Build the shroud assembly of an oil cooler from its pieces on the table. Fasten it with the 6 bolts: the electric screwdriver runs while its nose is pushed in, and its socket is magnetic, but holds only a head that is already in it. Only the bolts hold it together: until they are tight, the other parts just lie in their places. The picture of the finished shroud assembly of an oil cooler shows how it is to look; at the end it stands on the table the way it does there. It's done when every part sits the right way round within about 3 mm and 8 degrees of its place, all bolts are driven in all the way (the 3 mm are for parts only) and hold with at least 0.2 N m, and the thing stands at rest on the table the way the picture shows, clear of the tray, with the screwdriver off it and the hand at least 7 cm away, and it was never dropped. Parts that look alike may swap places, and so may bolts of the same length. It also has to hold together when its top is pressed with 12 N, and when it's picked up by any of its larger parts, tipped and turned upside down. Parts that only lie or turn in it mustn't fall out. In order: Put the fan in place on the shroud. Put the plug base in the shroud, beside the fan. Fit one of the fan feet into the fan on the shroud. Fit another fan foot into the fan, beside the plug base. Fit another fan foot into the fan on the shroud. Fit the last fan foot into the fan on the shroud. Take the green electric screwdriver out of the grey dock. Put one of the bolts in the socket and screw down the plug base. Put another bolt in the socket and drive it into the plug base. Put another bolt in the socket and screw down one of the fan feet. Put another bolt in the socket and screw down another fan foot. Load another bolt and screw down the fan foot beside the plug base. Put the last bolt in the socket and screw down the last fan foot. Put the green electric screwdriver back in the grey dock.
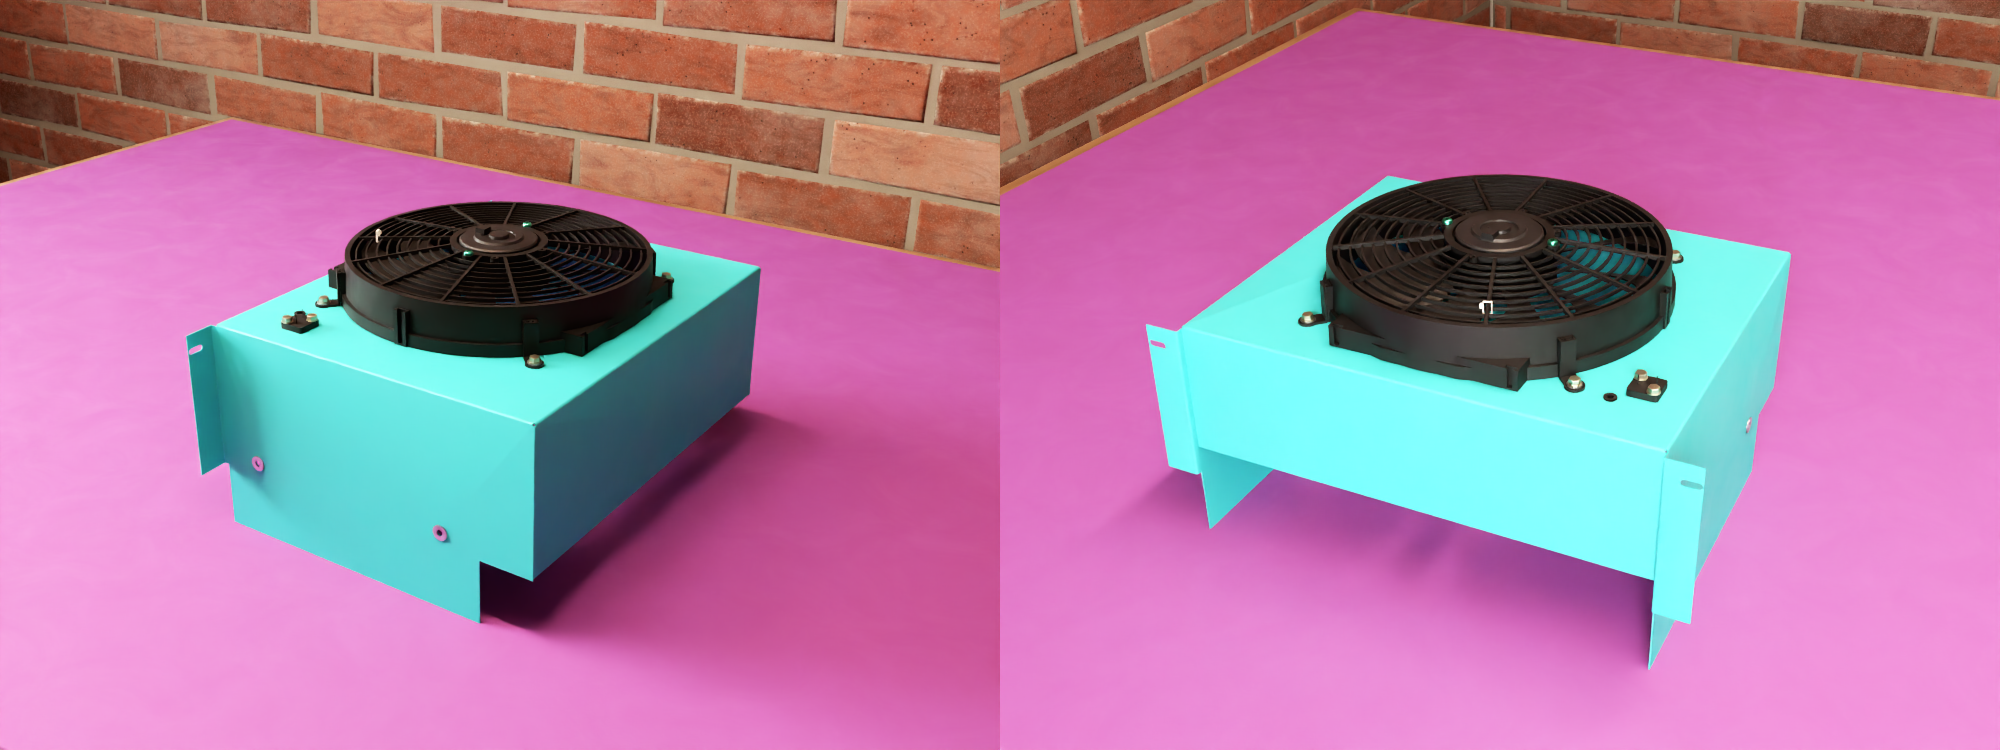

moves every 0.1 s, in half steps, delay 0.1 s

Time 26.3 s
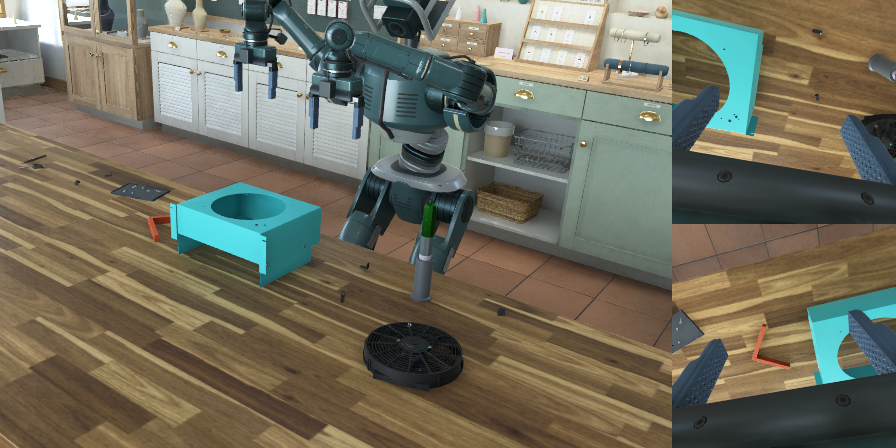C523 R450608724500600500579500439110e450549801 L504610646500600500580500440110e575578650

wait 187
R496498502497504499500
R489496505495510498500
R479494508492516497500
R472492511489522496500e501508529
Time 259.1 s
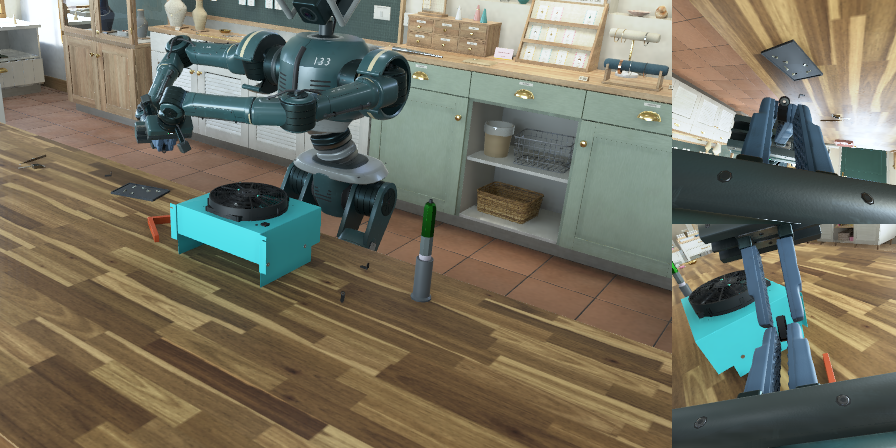C523 R389644709540516410408502460008e380598824 L391643707471572564409500459018e481603662

L500500500500500500493
L500500500
L500500500500500500495
L500500500500500500496
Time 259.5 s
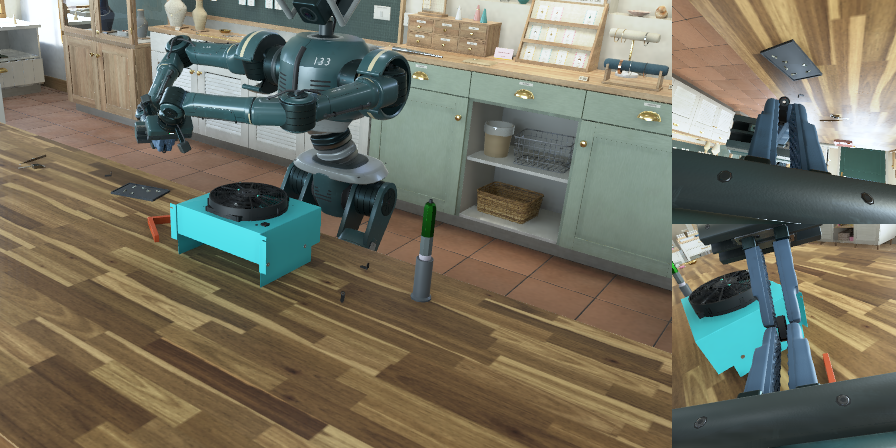C523 R389644709540516410408502460008e380598824 L391643707471572564409500459011e481603662

L500500500500500500497
hold
L500500500500500500497
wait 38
R500500500500500500507
hold
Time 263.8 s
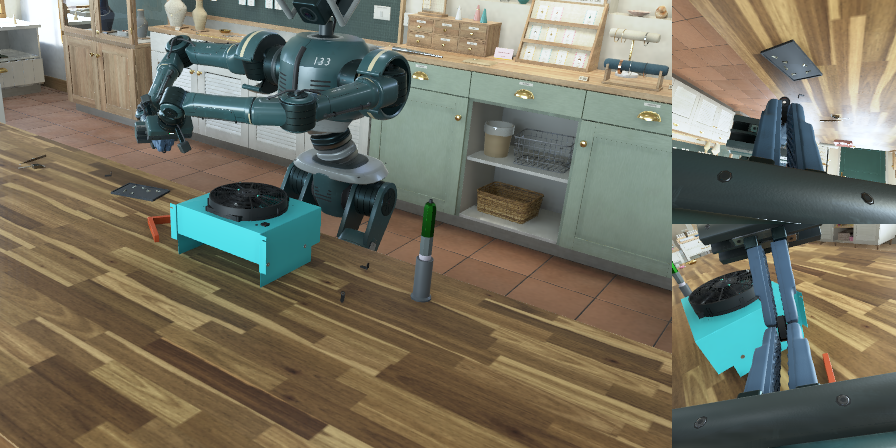C523 R389644709540516410408502460008e380598824 L391643707471572564409500459007e481603662

hold
hold
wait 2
R501502502
hold
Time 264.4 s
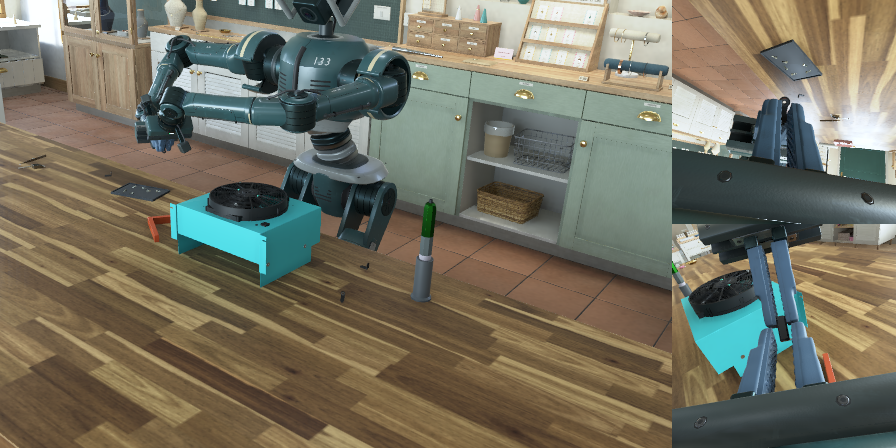C523 R389644709540516410408502460015e380598824 L391643707471572564409500459007e481603662

R500500504
R497498508
R495498513
R492496520
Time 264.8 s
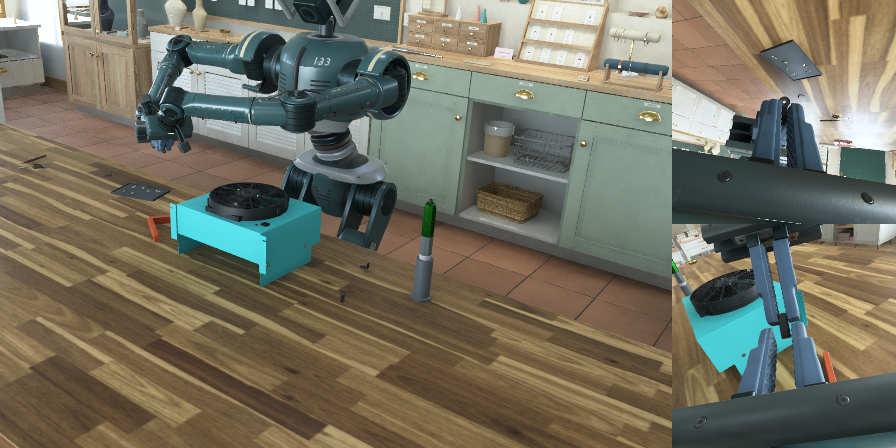C523 R389644711540516410408502460015e381597825 L391643707471572564409500459007e481603662

R490496525 L499498498
R491496522 L506486486498502501500
R493498517 L516476470495506503500
R493496517 L532480447479524512500
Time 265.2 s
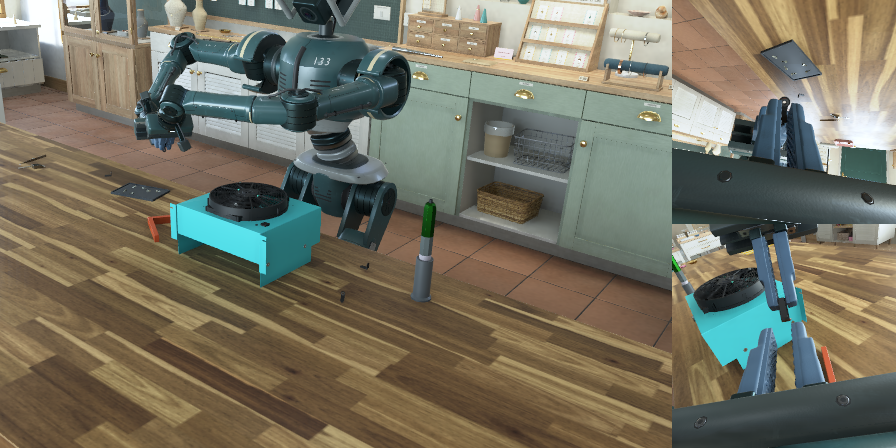C523 R387643716539516410408502460015e383596828 L392641705472572563408498460007e482602662

R489494523 L543490428462546523500
R485494529 L548498421455558526500
R484494532 L549506423455564526500
R485494534 L549512423455568522500
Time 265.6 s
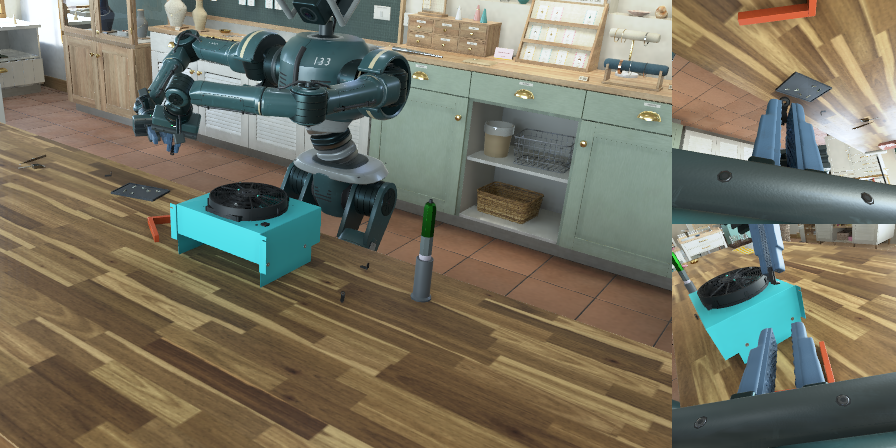C523 R385642720539516410408502460015e385594831 L400639692477582552403479491007e487596656

R487494533 L547514424455570517500
R489494528 L547512424458572514500
R489496523 L547508424461574510500
R494498519 L547508424463574507500
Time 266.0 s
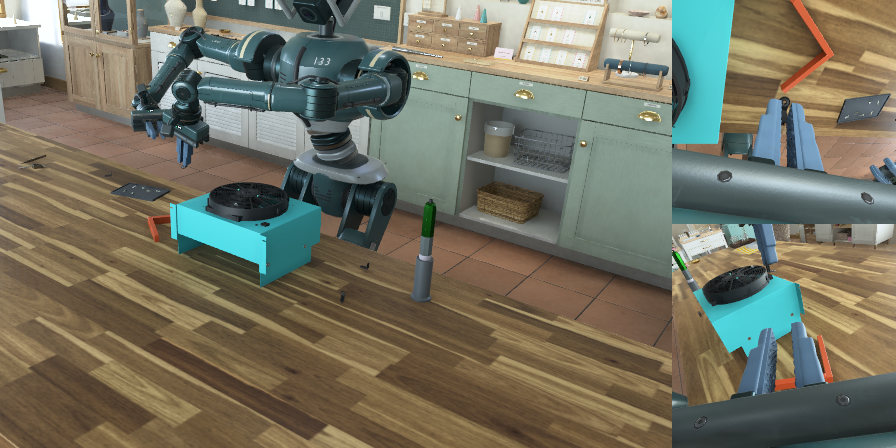C523 R382640728539516410408502460015e389592835 L412642673488595530422473556007e493592651

R494500514 L548512425463576502500
R497500508 L547514428465576497500
R499500503 L543516432471570494500
L532524451479550494500
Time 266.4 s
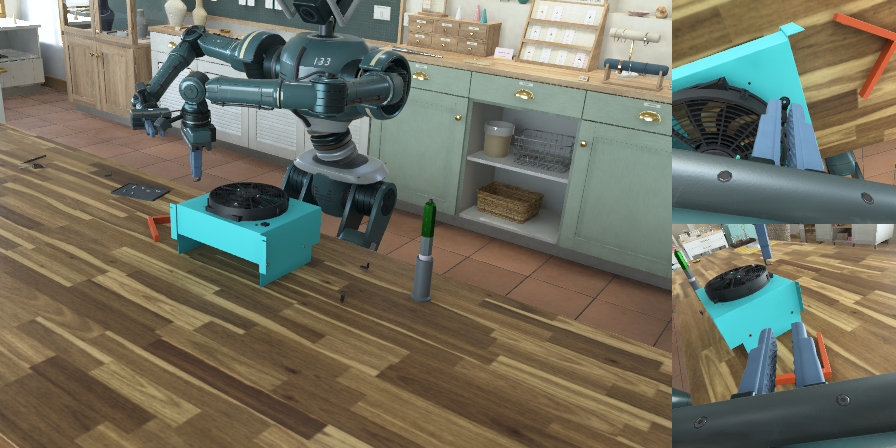C523 R381640730540516410408502460015e390591837 L422645657498600508466492594007e498589648

L516530474489528496500
L506524490
L502510499499502498500
hold
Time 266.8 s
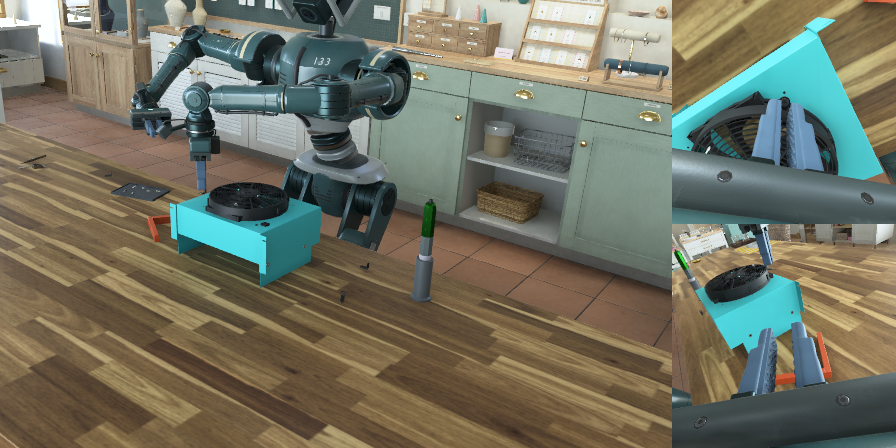C523 R381640730540516410408502460015e390591837 L426650651501600501484499599007e501590647

L498498501
hold
hold
hold
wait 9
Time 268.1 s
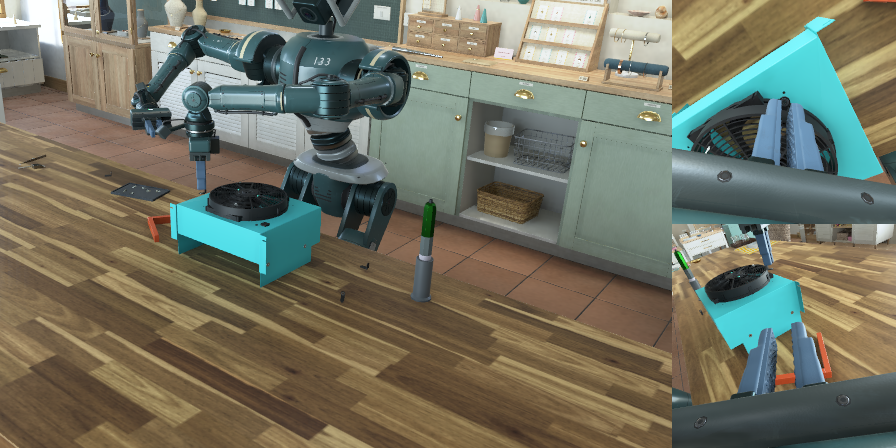C523 R381640730540516410408502460015e390591837 L426649651501600501484499599007e500590647

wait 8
L500502500
L503508501499500503500
L505512502498500505500
L507512501
L504510500
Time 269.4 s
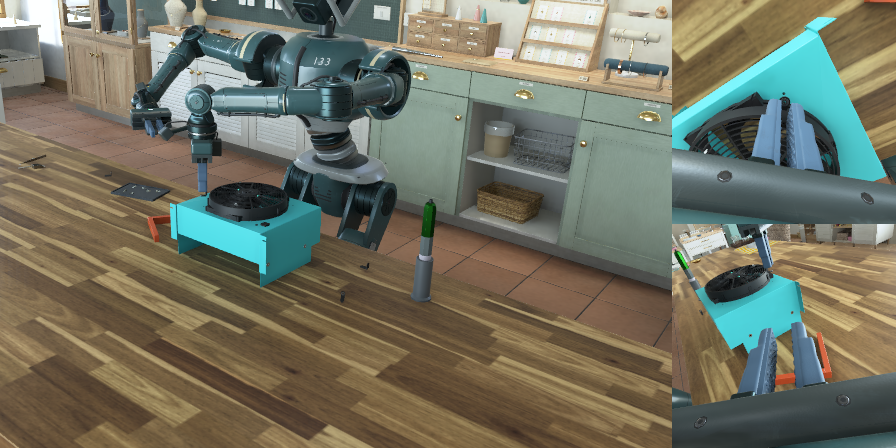C523 R381640730540516410408502460015e390591837 L426651652499600500484500599007e502591646

L500508500
L500506500
L500504500
hold
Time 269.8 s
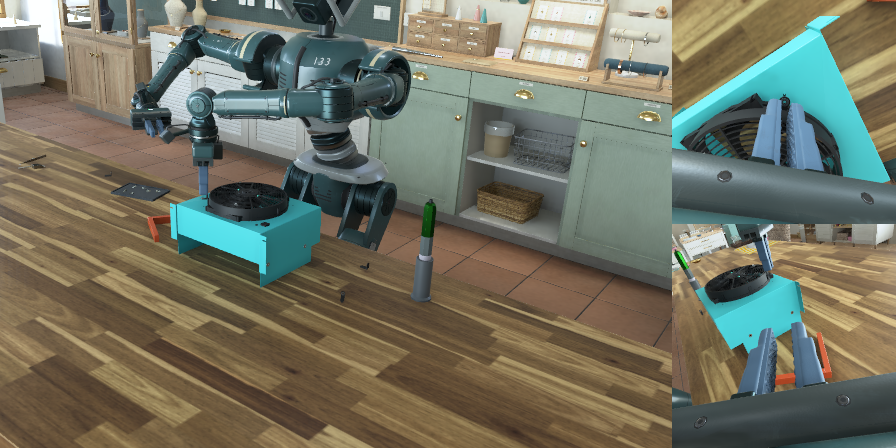C523 R381640730540516410408502460015e390591837 L427653652499600500484500599007e502592646

L500502500
L500504500
hold
L501502497
hold
L502504499
L503502501
L502502504
hold
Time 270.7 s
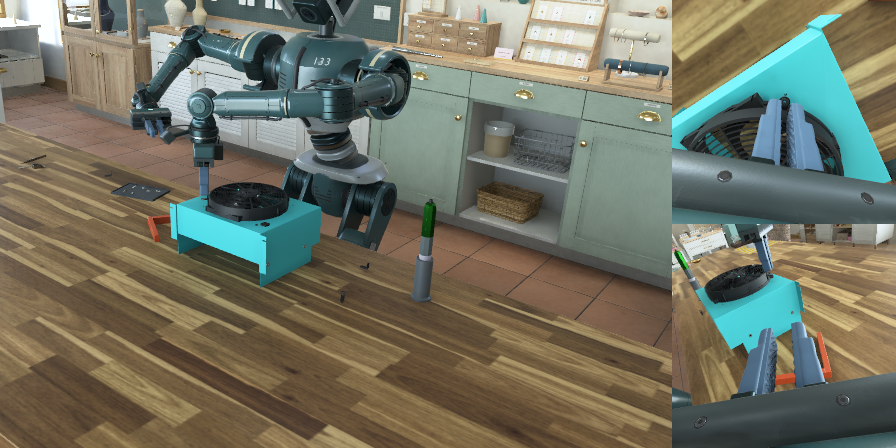C523 R381640730540516410408502460015e390591837 L427653652499600500484500599007e503592646

L499502503
L498502501
L497502499
L497502499
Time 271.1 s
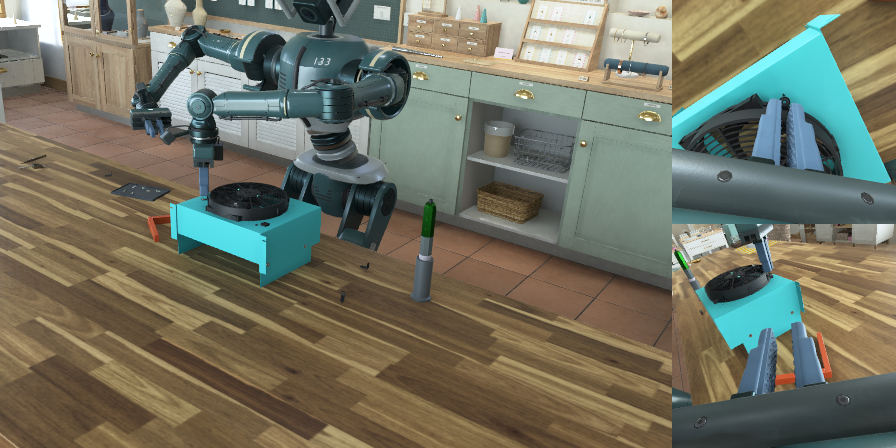C523 R381640730540516410408502460015e390591837 L427654652499600500484500599007e502592646

L499502498
L499502498
L500502496
L501502497
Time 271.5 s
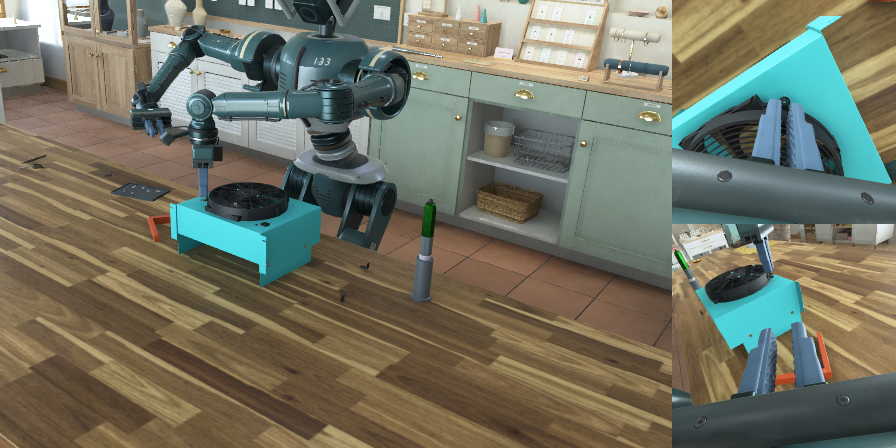C523 R381640730540516410408502460015e390591837 L426654652499600500484500599007e502592646

L502502499
L501502502
L499502503
hold
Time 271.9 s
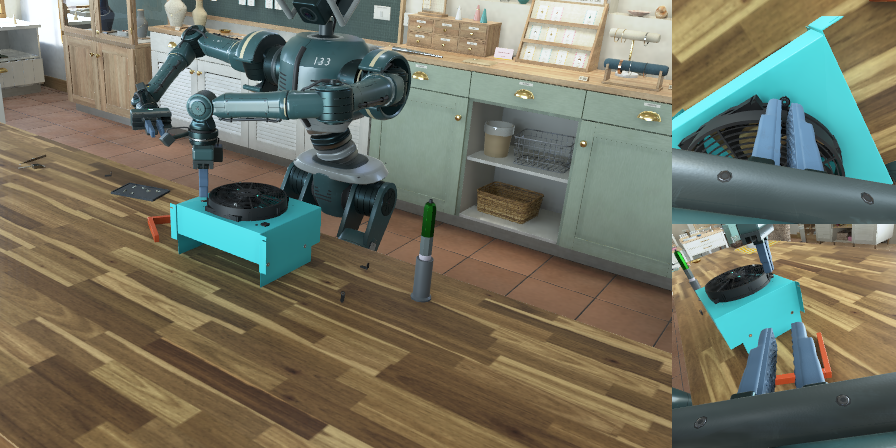C523 R381640730540516410408502460015e390591837 L427654652499600500484500599007e502593646

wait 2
L500500500
Le502524499
Re501502502
Le502508499
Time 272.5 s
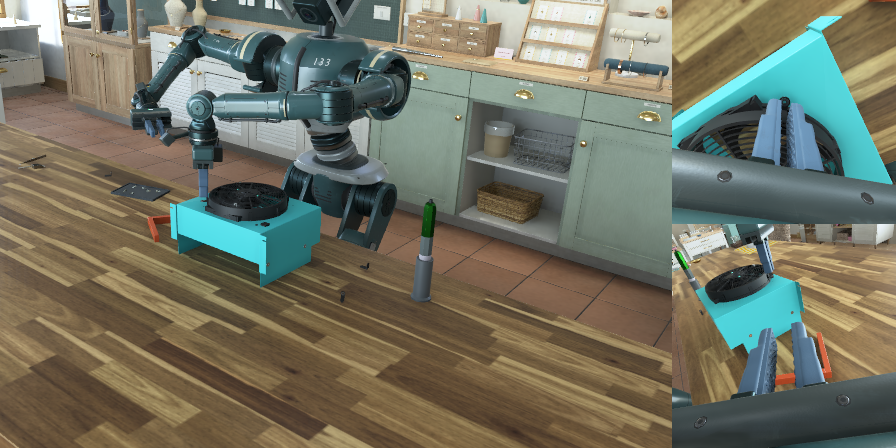C523 R381641730540516410408502460015e391592837 L426654652499600500484500599007e502595646

hold
hold
hold
hold
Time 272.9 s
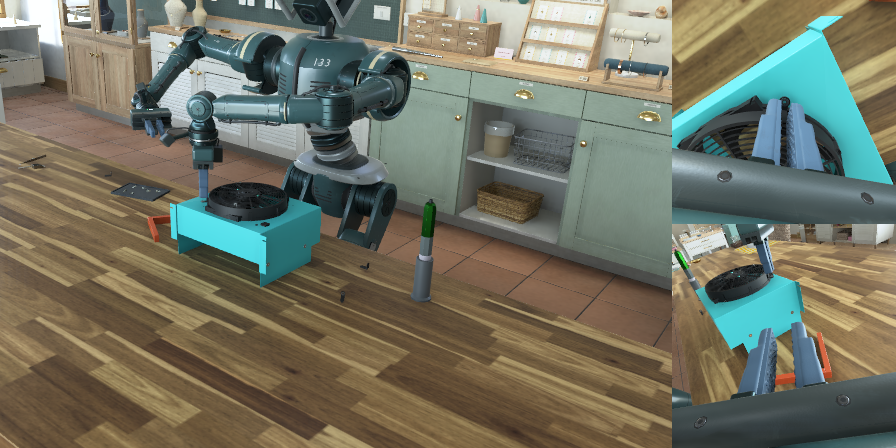C523 R381640730540516410408502460015e391592837 L427655652499600500484500599007e503596646

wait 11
L500502500
L500502500501500497500
L500504500
L501504502
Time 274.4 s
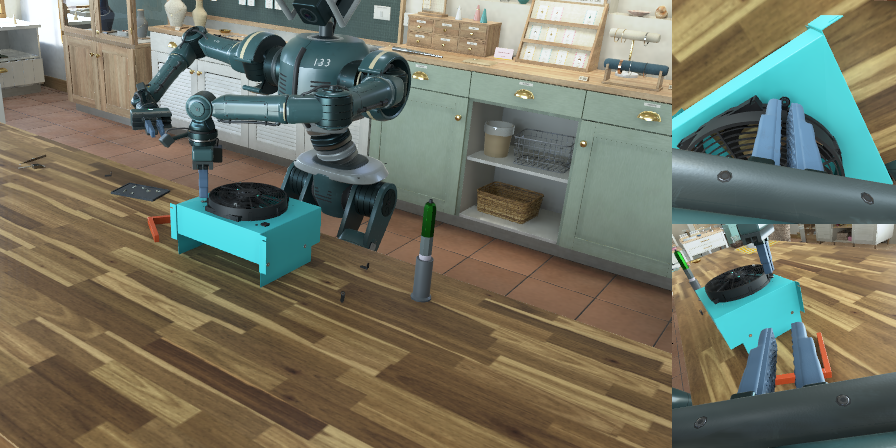C523 R381640730540516410408502460015e391592837 L427655652500600500484500599007e502596646

L503504501
L503504501
L500504500500500500508
hold
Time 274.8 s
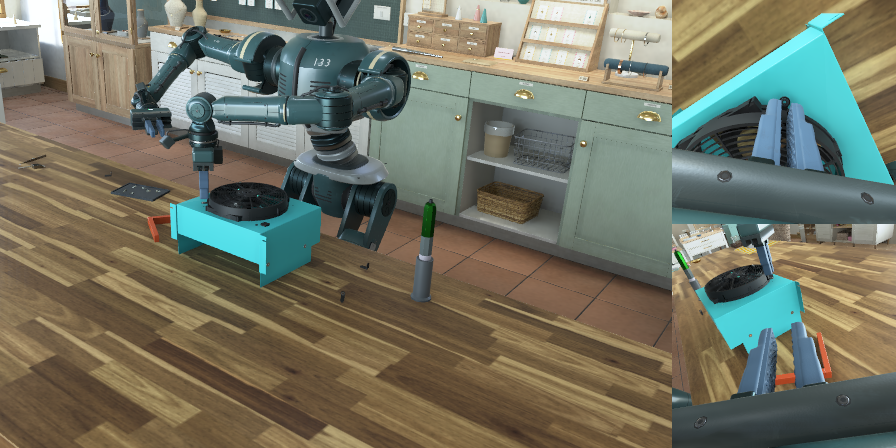C523 R381640730540516410408502460015e391592837 L427656652500600500484500599007e502596646

hold
hold
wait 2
L500496500
L500486500500500500504
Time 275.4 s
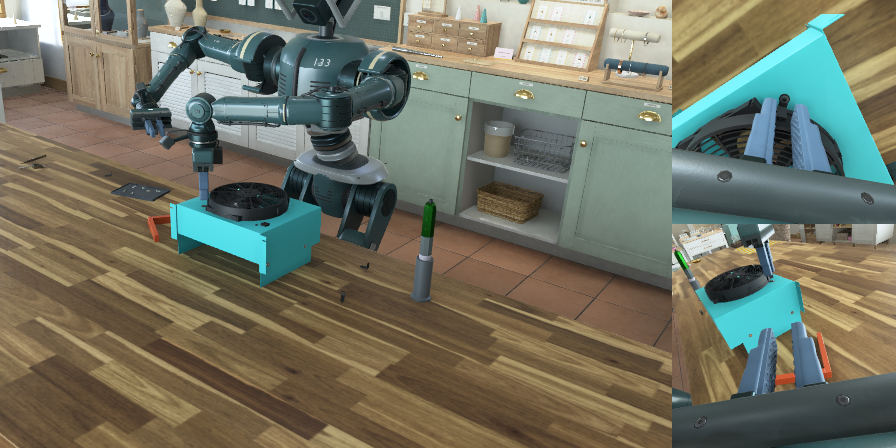C523 R381640730540516410408502460015e391592837 L427656652500600500484500599015e502596646

L501474502500500500505
L501464502
L498460501
L500466500
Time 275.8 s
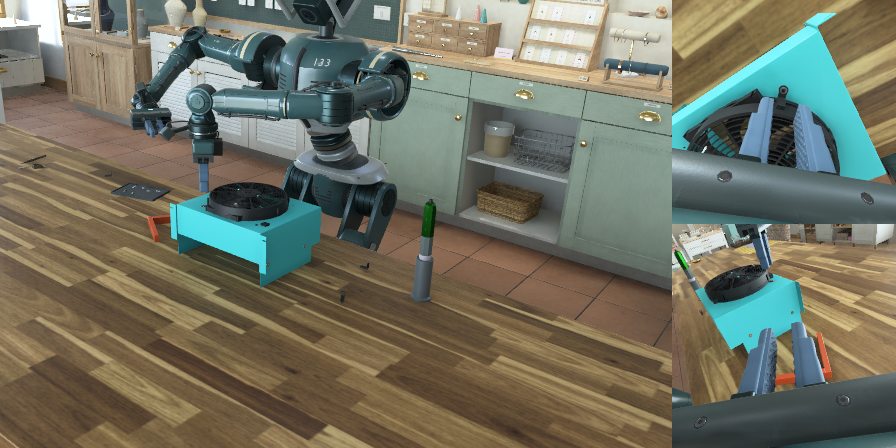C523 R381640730540516410408502460015e391592837 L427651652500600500484500599020e502594646

L500478500
hold
L500498500500500500505
L500500500
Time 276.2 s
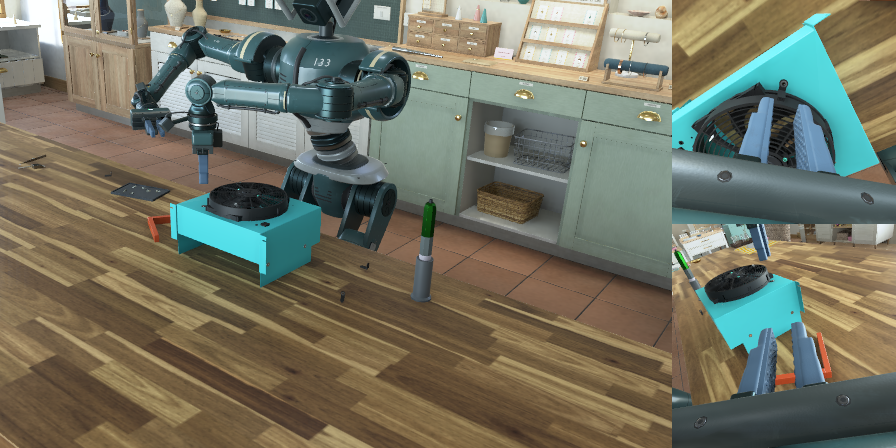C523 R381640730540516410408502460015e391592837 L427645652500600500484500599020e502591646

hold
L500500500500500500497
hold
hold
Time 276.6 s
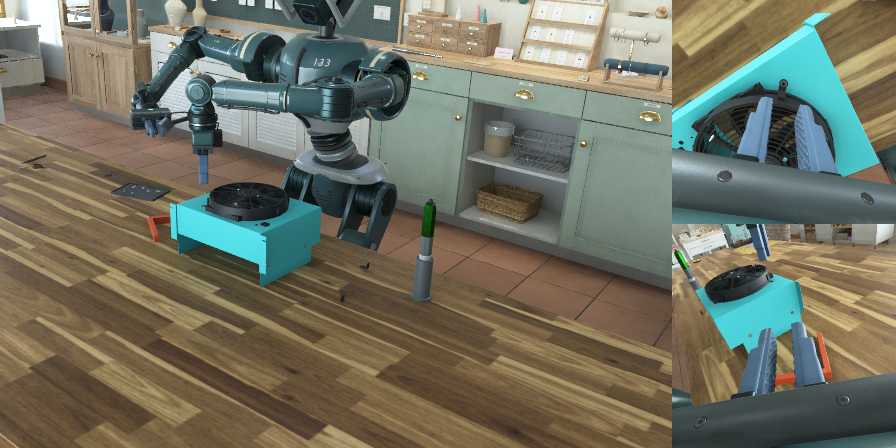C523 R381640730540516410408502460015e391592837 L427645652500600500484500599022e502591646

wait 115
R500498500 L500498500
R500490500e497486499 L500490500
R500476500e496470497 L500476500
R500462500e496458497 L500462500
R500452500e499450498 L500452500
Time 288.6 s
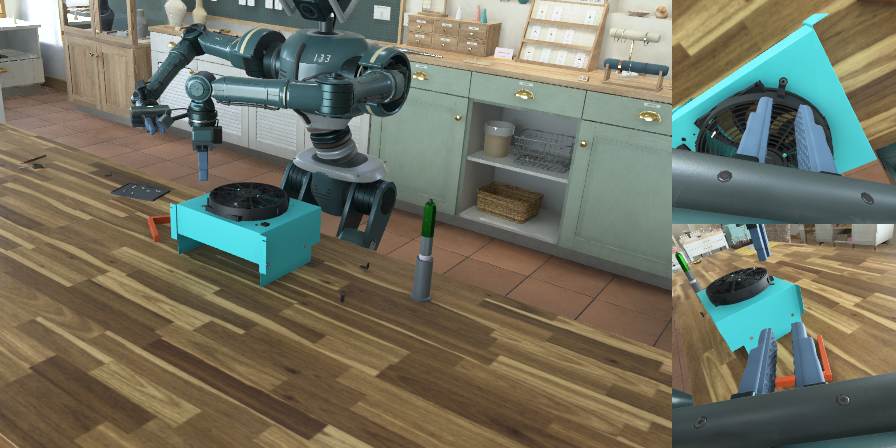C523 R381637730540516410408502460015e390588837 L427643652500600500484500599022e502588646

R500444500e500444500 L500444500e498450501
R500442500e500440500 L500440500e498444501
R500444500e500442500 L500442500e498444501
R500450500e500450500 L500450500e498450501
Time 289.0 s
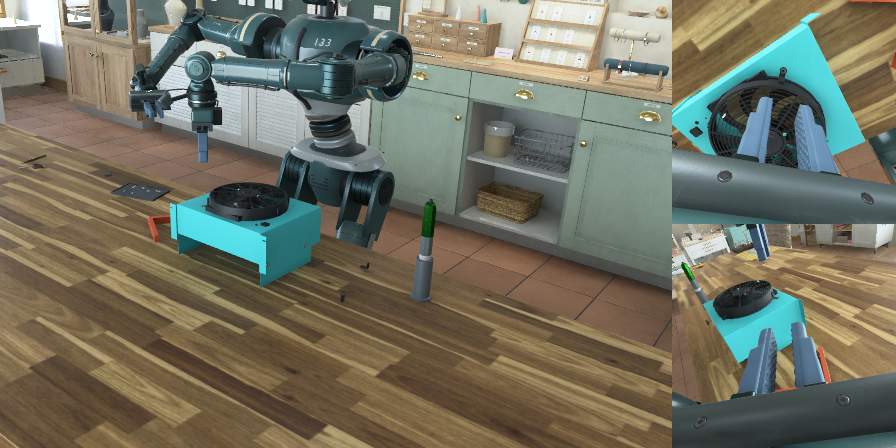C523 R381625730540516410408502460015e390576837 L427631652500600500484500599022e502576646

R500460500e498462501 L500464500
R500476500 L500478500
hold
hold
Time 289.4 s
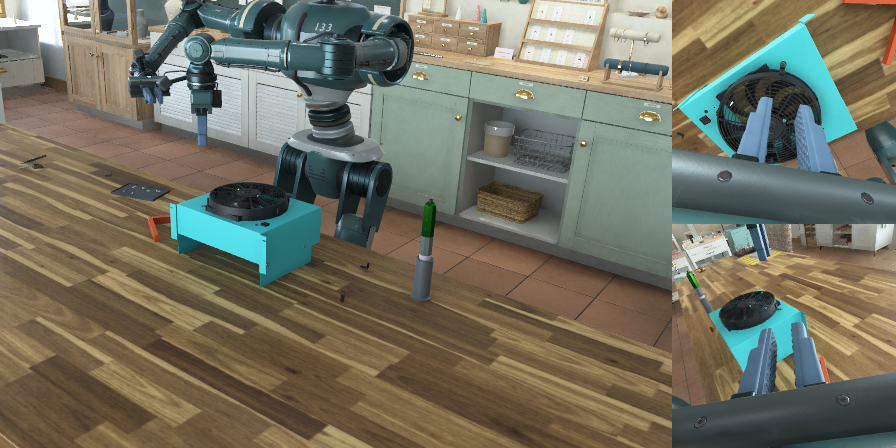C523 R381617730540516410408501460015e391568837 L427622652500600500484500599022e502567646

hold
hold
L500498500
hold
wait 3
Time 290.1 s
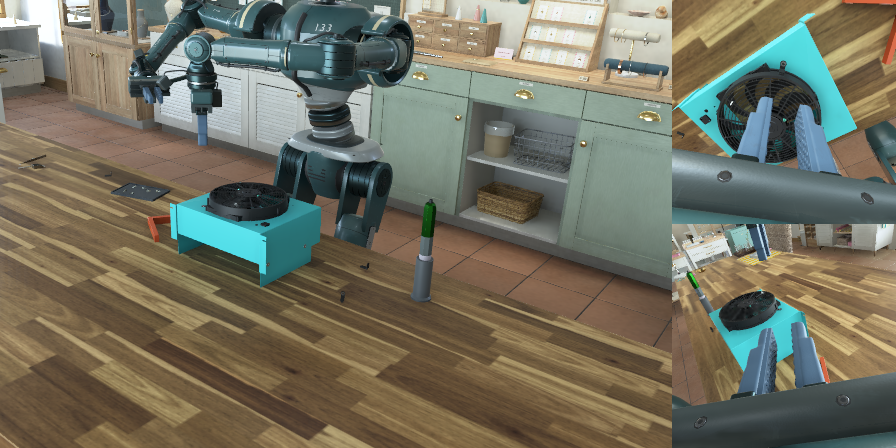C523 R381617730540516410408502460015e391568837 L427622652500600500484500599022e502568646

R495504504503500501500
R485518519511500504500
R472534534520500508500
R458550551529500510500
R447560564537500513500
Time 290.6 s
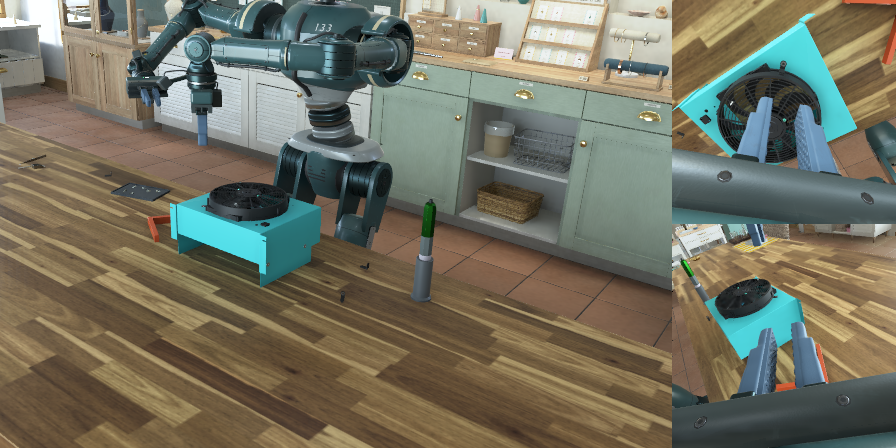C523 R377621734539525411408502460015e391567837 L427622652500600500484500599022e502568646

R440566569541502516500
R440568569543502515500
R439568567543502515500
R438566568541502516500
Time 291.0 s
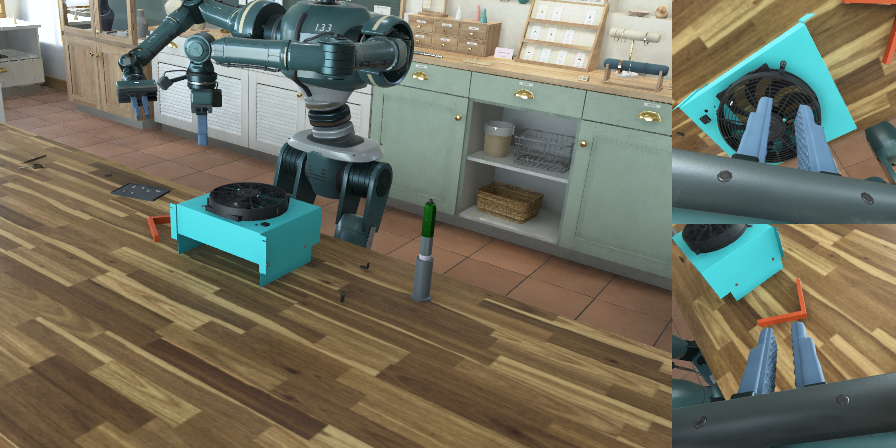C523 R365635749534554423408504462015e391564837 L427622652500600500484500599022e502568646

R438566573541502516500
R440566574541502516504
R440566574542502517500
R438566575542504517500
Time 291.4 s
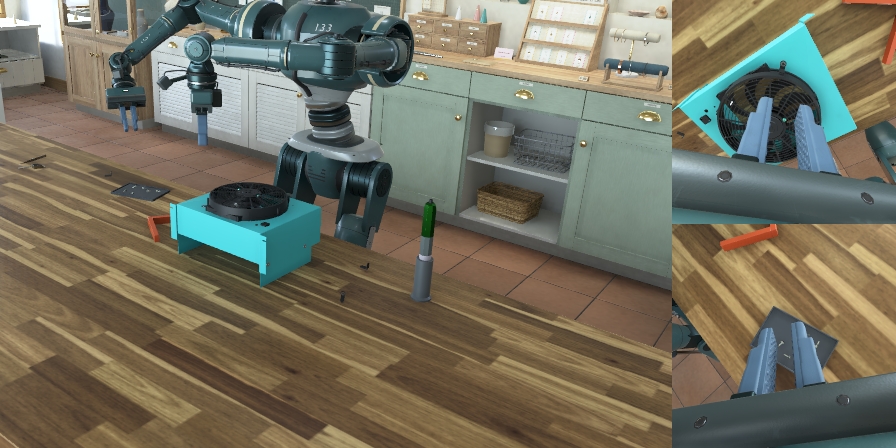C523 R351649765525578443407505465018e389565834 L427622652500600500484500599022e502568646

R438564575542504517497
R441562575542502517500
R442560577542502517500
R442560577539504516500
